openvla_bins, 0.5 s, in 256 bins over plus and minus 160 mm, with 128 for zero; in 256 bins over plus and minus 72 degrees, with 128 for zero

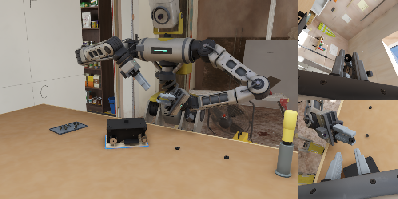R -11 -54 1045, 64 76 13, -9 24 -97, 28. L 49 -3 1039, -72 -13 -68, 50 -78 -38, 17. Base. Camera 418, 0 -97 -23

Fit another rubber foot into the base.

128 128 128 128 128 128 65 113 110 133 115 124 135 27 128 128 128
